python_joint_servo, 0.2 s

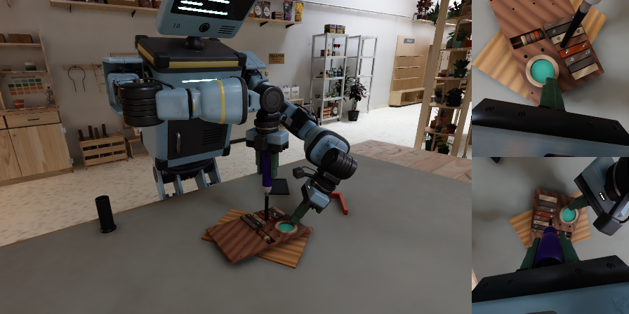R joints 105 10 -90 87 -94 88 -34, 472 16 190, -2 2 -100, 94 35 -1, 34. L joints 78 12 -63 50 86 -89 -101, 533 72 44, -34 -41 -84, -76 64 -1, 0. Torso joints 456. Base. Camera 1022 -445 472, -80 51 -31, 55 83 -3
right.servo_j([1.835, 0.178, -1.562, 1.523, -1.640, 1.538, -0.586])
right.gripper.move(0.034)
left.servo_j([1.369, 0.216, -1.091, 0.869, 1.505, -1.546, -1.758])
left.gripper.move(0.000)
torso.move(0.456)
base.move(0.000, 0.000, 0.000)

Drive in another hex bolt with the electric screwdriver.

right.servo_j([1.837, 0.177, -1.562, 1.521, -1.642, 1.538, -0.587])
right.gripper.move(0.020)
left.servo_j([1.363, 0.210, -1.099, 0.854, 1.496, -1.541, -1.762])
